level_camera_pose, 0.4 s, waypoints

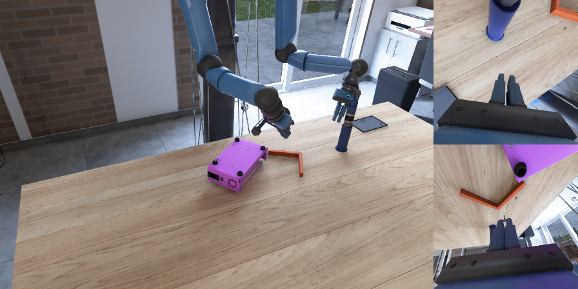R 256 654 1032, 43 82 38, -64 -3 77, 6. L 520 713 1240, -27 93 -25, -94 -20 27, 10. Base. Camera 1547, 0 56 83, 100 0 0
R564664508543582538436497577006 L630678560473593475406480527010 B500500500

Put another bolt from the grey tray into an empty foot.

R547665490545582536439498580000 L647682571483599500402483492010
